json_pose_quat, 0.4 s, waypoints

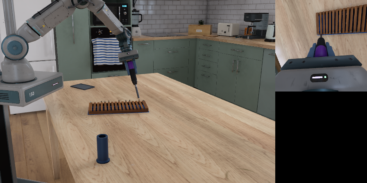R 506 395 176, 32 -25 -91, -88 -43 -19, 31. Base. Camera 990 -1156 513, -27 93 -27, 96 28 0
{"arm": {"position": [0.506, 0.395, 0.176], "rotation": [0.016, 0.821, -0.533, 0.206], "gripper": 0.031}, "base": [0.000, 0.000, 0.000]}

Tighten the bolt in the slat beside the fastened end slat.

{"arm": {"position": [0.506, 0.393, 0.171], "rotation": [0.014, 0.819, -0.534, 0.208], "gripper": 0.022}}
